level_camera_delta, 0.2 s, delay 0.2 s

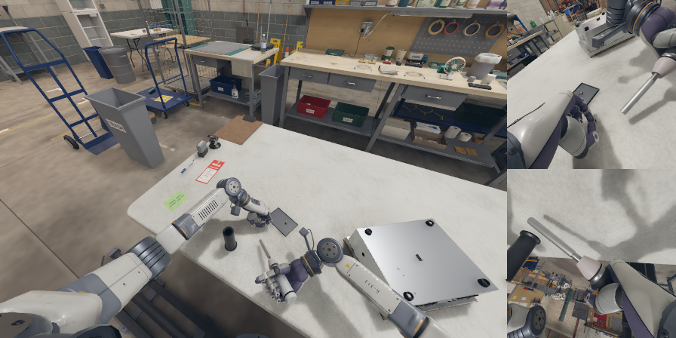R 19 613 163, -95 -22 -21, -16 95 -29, 0, tips 16 41 123, 17 49 125, 6 41 75, -10 39 73, -22 38 70. L 29 692 378, 7 96 -28, -99 3 -13, 0, tips 18 -40 106, 19 -54 107, 6 -44 66, -10 -42 59, -22 -41 53. Base. Camera 1466, 0 70 72, 100 0 0

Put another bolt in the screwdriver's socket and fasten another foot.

R490524523507500502500t508530484i507467480m500500497r500501493l501502489 L477513486489473502500t500498499i500503499m500500500r500500499l500500500 B500500500
